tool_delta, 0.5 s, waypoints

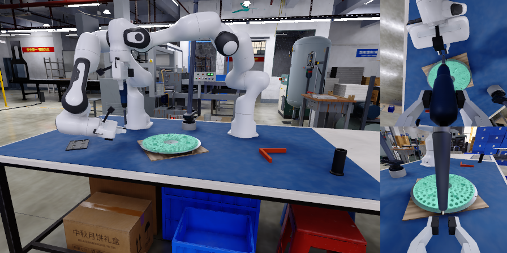R -317 277 1008, 95 17 26, 26 0 -97, 14. L -309 70 1012, 1 100 0, -8 0 100, 36. Camera 380, 0 24 97, 100 -1 0

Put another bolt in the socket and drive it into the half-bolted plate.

R500499500501500500500 L500500495500500505490
